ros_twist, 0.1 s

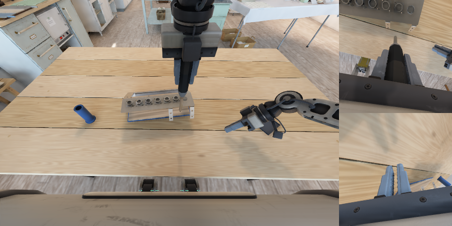R 341 -254 45, -6 63 -78, -67 55 49, 8. L 370 -40 286, 0 0 -100, 4 -100 0, 28. Base. Head 0 55. Camera 112 0 491, 57 0 -82, 0 -100 0

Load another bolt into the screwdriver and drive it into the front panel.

right_twist: {linear: {x: 0.038, y: -0.071, z: 0.008}, angular: {x: -0.40, y: 0.63, z: -0.88}}
right_gripper: {position: 0.009}
left_twist: {linear: {x: 0.129, y: 0.162, z: -0.006}, angular: {x: -0.03, y: 0.01, z: 0.17}}
left_gripper: {position: 0.000}
cmd_vel: {linear: {x: 0.000, y: 0.000}, angular: {z: 0.00}}
head: {pan: 0.00, tilt: 0.00}
